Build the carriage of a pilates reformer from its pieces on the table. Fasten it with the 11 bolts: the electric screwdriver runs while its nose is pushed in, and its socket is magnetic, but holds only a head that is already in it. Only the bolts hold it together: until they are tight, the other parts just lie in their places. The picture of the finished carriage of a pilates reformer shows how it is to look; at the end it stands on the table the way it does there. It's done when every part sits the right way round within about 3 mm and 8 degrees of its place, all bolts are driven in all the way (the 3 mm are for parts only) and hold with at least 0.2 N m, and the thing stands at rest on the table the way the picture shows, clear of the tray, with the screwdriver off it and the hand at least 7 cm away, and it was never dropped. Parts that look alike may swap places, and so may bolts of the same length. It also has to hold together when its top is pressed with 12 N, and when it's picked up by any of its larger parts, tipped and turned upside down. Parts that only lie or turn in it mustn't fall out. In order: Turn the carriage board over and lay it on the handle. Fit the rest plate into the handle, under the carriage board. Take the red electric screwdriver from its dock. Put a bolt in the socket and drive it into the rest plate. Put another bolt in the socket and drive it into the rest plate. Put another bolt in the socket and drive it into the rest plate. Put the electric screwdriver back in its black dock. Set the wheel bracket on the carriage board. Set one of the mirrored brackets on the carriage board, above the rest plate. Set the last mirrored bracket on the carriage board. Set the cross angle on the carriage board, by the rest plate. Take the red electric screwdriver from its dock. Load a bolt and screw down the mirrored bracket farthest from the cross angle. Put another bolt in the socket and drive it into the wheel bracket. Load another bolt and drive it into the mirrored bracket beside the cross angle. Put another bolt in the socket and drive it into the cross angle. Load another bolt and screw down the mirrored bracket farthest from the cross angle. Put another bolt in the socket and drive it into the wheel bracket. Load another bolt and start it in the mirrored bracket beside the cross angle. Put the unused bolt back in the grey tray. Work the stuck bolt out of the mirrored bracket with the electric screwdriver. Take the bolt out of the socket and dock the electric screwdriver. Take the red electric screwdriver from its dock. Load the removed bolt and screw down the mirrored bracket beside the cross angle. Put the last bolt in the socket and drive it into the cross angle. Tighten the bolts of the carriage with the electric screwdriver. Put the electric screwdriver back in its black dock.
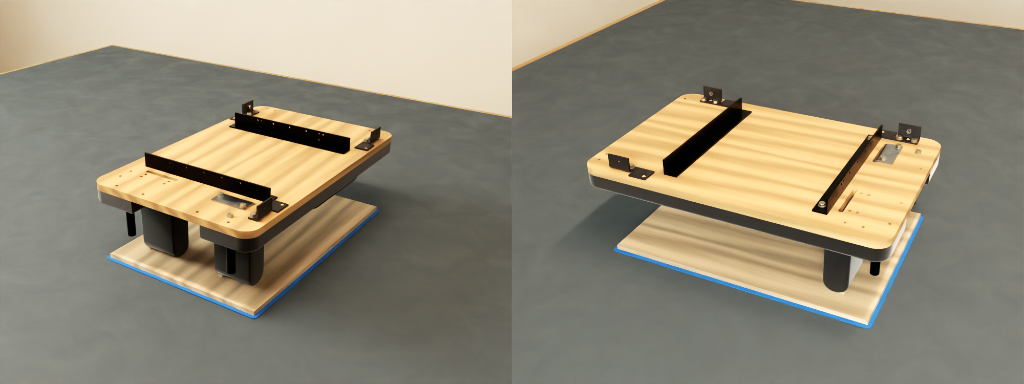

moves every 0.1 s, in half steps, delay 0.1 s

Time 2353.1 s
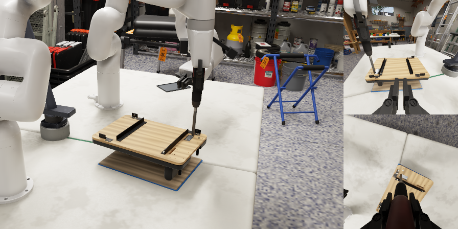C524 R522584498503600501500501400033e414523488 L513603548451518415413499550008e468518606

hold
hold
hold
hold
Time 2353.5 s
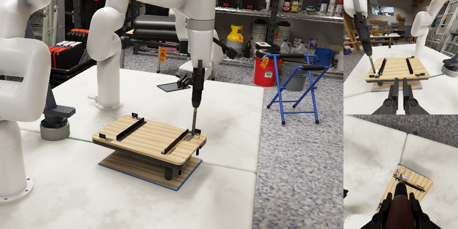C524 R522584498503600501500501400033e414523488 L513603548451518415413499550008e468518606

hold
hold
hold
hold
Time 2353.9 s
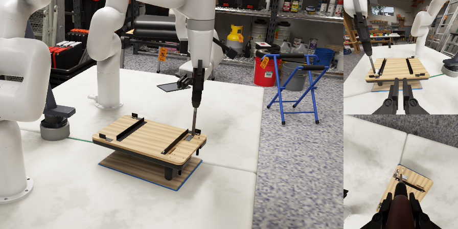C524 R522584498503600501500501400033e414523488 L513603548451518415413499550008e468518606

hold
hold
hold
hold
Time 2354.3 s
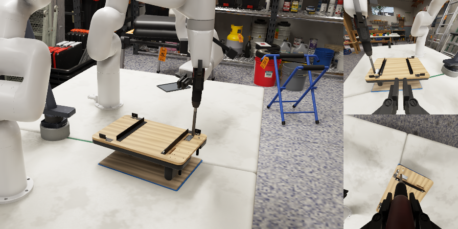C524 R522584498503600501500501400033e414523488 L513603548451518415413499550008e468518606

hold
hold
hold
hold
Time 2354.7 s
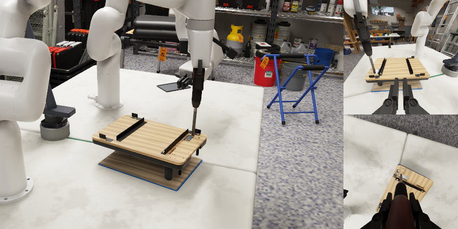C524 R522584498503600501500501400033e414523488 L513603548451518415413499550008e468518606

hold
hold
hold
hold
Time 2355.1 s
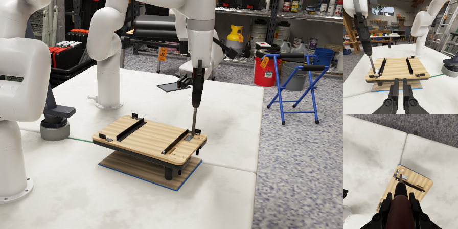C524 R522585498503600501500501400033e414523488 L513603548451518415413499550008e468518606

hold
hold
hold
hold
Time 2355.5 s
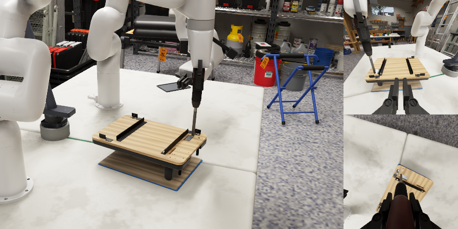C524 R522585498503600501500501400033e414523488 L513603548451518415413499550008e468518606

R500498500500514500500
R500498500500532500500
R500498500500542500500
R500498500500544500500
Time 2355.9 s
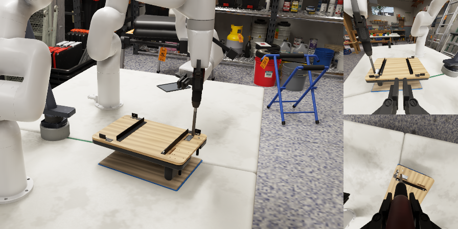C524 R521584498503600501485501401033e413525490 L513603548451518415413499550008e468518606

R500500500500548500500
R500500500500546500500
R500498500500546500500
R500498500500546500500
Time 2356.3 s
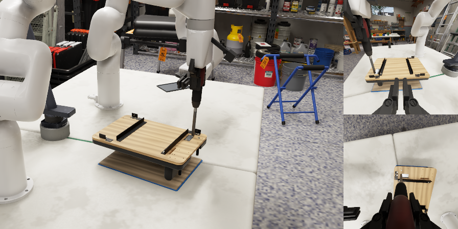C524 R521585498503600499453501412033e413527494 L513603548451518415413499550008e468518606

R500498500500548500500
R502498501500546500500
R500498500500546500500
R500498500500542500500
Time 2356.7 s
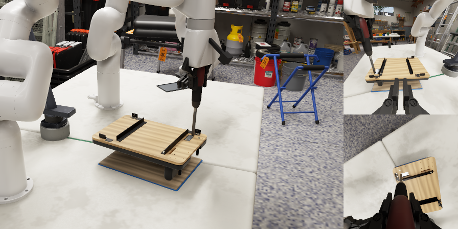C524 R521584499503600498426501433033e414530497 L513603548451518415413499550008e468518606

R500500500500540500500
R500500500500534500500
R500500500500522500500
hold
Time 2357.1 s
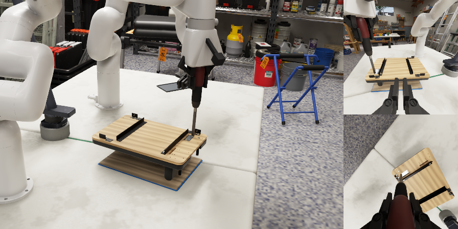C524 R521585499502600497410501456033e415532499 L513603548451518415413499550008e468518606

R500500500500502500500
hold
hold
hold
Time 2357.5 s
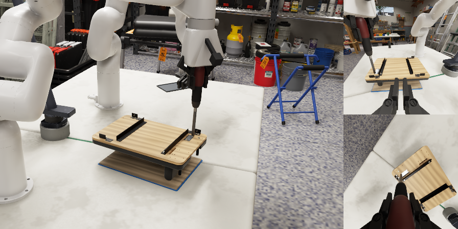C524 R521584499502600497409501458033e415532499 L513603548451518415413499550008e468518606

hold
hold
hold
hold
